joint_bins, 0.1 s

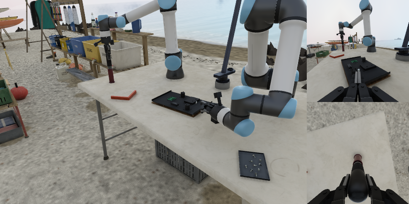R joints -47 4 106 110 90 -32, 498 -694 214, 0 0 -100, -26 -97 0, 36. L joints -22 31 115 59 37 0, 457 227 96, -26 -97 -4, -96 26 -5, 0. Camera 1263 898 590, -54 -73 -41, -79 61 -6

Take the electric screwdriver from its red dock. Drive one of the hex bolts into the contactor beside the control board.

128 128 128 128 128 128 62 129 129 127 126 128 128 45
